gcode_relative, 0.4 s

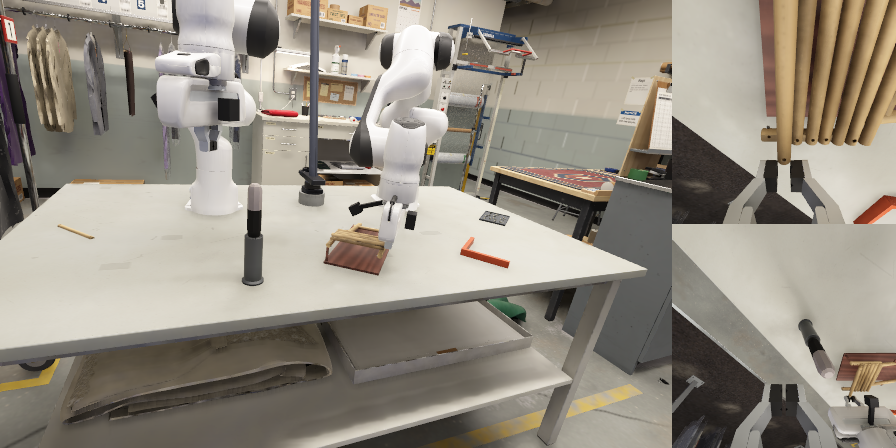R 597 -397 300, 0 1 -100, -80 61 1, 3. L 588 13 85, -1 0 -100, -80 60 1, 11. Camera 1292 -425 406, -87 36 -33, 35 93 10

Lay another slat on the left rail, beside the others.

T1 G91 G1 X0.0 Y-0.1 Z0.0 A0.0 B0.0 C0.0 S6.4
T2 G91 G1 X0.5 Y-0.2 Z-6.2 A0.0 B0.0 C0.0 S7.5
